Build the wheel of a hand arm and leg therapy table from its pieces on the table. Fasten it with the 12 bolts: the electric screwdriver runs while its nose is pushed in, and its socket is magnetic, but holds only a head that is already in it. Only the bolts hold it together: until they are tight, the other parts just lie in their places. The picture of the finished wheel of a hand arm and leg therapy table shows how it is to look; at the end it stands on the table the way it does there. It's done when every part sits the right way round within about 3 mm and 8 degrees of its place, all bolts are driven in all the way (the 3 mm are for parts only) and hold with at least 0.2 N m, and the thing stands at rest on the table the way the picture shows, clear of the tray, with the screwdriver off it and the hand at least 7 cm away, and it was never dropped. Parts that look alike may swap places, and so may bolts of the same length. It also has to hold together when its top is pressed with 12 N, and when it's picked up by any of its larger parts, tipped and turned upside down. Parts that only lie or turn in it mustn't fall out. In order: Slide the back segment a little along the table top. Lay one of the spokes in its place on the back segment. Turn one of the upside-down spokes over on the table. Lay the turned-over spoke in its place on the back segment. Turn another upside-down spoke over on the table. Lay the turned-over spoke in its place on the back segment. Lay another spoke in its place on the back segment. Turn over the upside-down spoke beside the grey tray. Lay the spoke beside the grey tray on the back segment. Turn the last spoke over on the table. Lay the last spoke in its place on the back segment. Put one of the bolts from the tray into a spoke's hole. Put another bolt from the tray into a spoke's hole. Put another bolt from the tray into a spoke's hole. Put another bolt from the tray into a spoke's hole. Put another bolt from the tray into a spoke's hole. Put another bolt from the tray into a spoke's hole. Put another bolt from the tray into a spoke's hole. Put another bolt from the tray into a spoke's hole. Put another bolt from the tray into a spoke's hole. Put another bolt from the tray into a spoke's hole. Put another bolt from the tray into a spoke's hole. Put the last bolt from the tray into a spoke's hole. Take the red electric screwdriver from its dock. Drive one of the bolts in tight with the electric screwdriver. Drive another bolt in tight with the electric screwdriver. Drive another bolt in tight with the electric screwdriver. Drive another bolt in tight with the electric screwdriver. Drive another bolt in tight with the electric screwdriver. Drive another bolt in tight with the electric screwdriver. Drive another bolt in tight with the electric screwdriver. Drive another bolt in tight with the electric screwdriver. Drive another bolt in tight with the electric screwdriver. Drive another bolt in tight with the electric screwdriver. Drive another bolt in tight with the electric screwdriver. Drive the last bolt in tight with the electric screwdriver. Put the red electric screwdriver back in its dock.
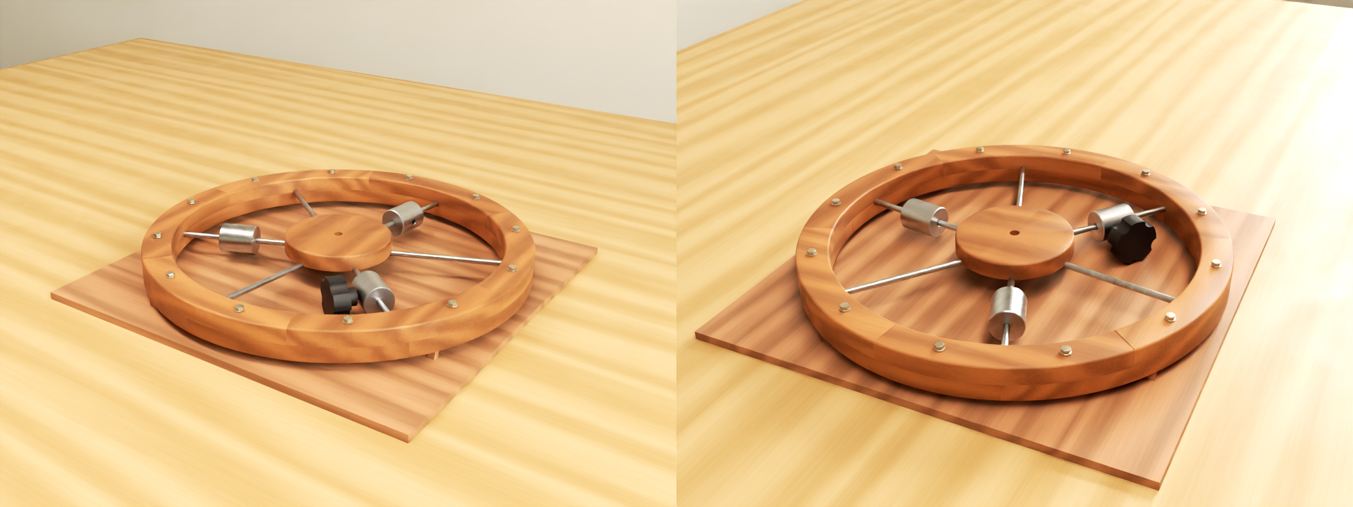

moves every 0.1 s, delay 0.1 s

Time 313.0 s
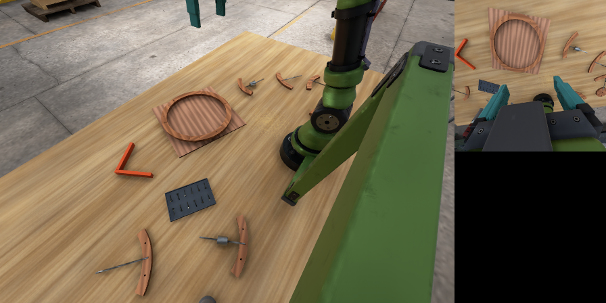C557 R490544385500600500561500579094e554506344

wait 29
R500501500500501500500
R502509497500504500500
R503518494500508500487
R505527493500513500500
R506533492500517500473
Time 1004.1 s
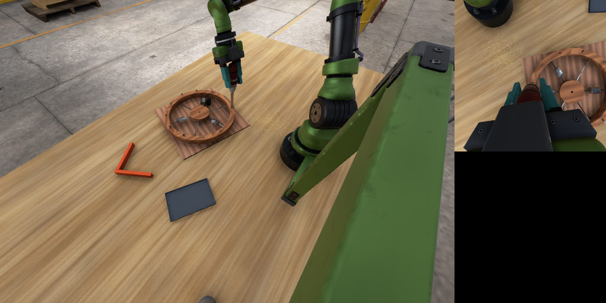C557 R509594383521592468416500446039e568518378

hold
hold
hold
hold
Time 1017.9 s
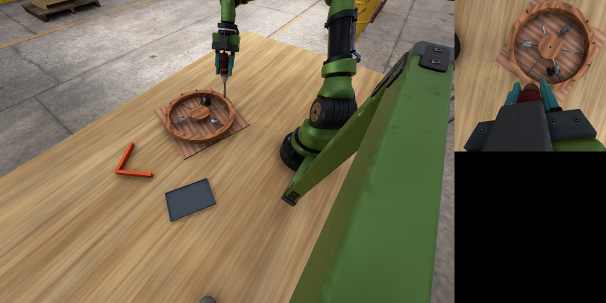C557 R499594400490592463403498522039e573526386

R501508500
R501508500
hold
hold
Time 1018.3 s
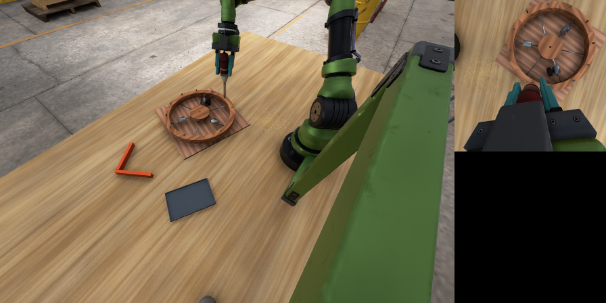C557 R499594400490592463403499522039e573526386

hold
hold
hold
hold
hold
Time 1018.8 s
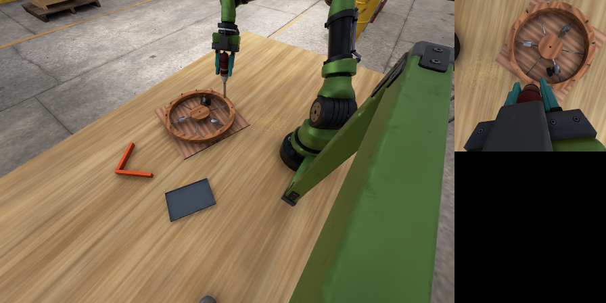C557 R499594400490592463403499522039e573526386

hold
Re461469459
hold
R502508501
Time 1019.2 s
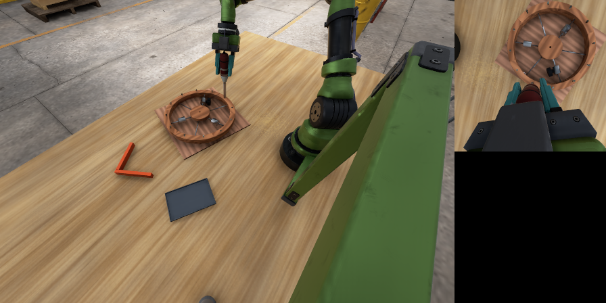C557 R499594399490592462402499522039e565518377

hold
hold
hold
hold
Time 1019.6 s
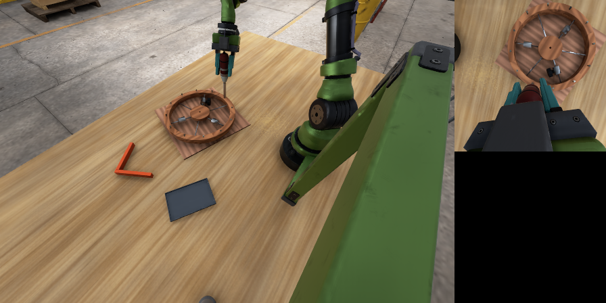C557 R499594399490592462403499523039e563517376

hold
hold
hold
hold
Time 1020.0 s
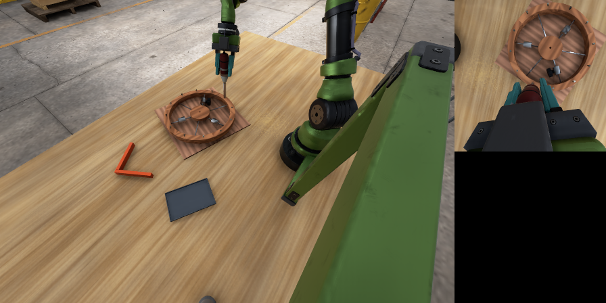C557 R499594399490592462403499523039e563517376

hold
hold
hold
hold
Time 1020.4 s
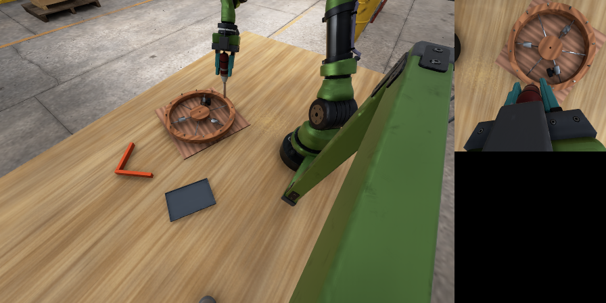C557 R499594399490592462403499523039e563517376

hold
hold
hold
hold
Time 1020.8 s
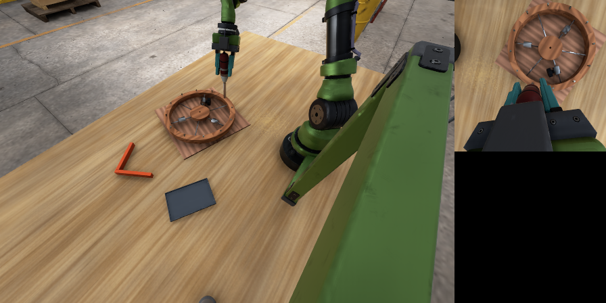C557 R499594399490592462403499523039e563517376

hold
hold
hold
hold
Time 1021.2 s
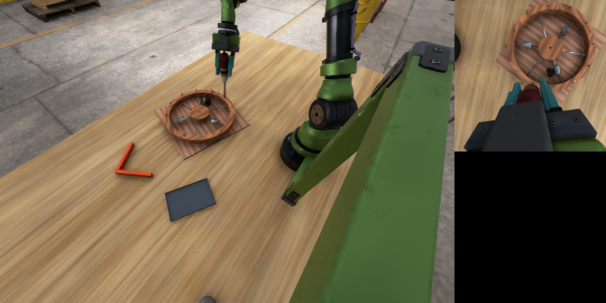C557 R499594399490592462403499523039e563517376

hold
hold
hold
hold
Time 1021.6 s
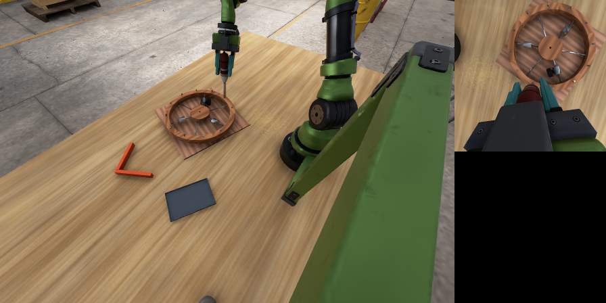C557 R499594399490592462403499523039e563517376

hold
hold
hold
hold
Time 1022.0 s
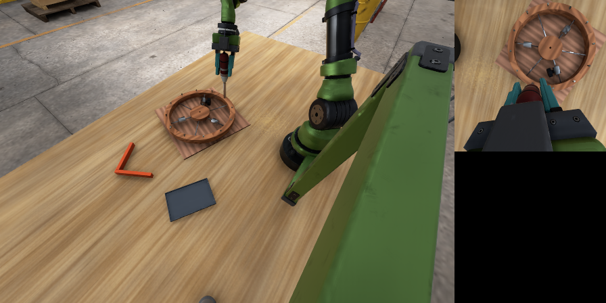C557 R499594399490592462403499523039e563517376

hold
hold
hold
hold
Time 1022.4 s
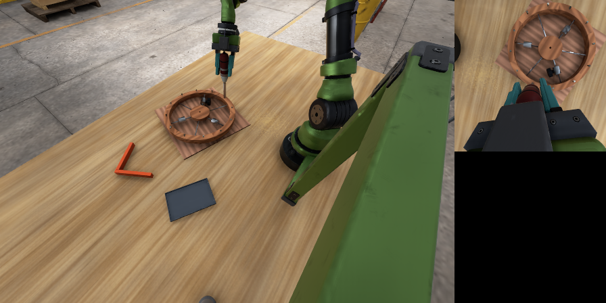C557 R499594399490592462403499523039e563517376

hold
hold
hold
hold
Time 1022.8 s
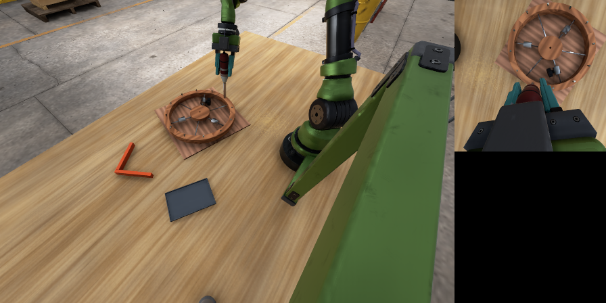C557 R499594399490592462403499523039e563517376

hold
hold
hold
hold
